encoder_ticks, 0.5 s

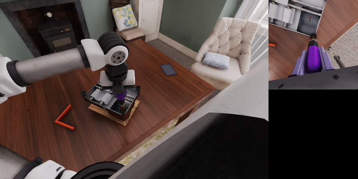R joints -41 108 70 135 71 87 -67, 530 -183 309, 13 -8 -99, -52 -86 0, 29. Torso joints 666. Base. Head -35 48. Camera 234 -45 696, 55 -38 -74, -57 -82 0
1584,3279,2843,3586,2861,3039,1289,29,666,0,0,2048,1651,2595

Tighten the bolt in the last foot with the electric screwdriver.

1605,3281,2860,3555,2853,3047,1303,17,666,0,0,2048,1652,2595
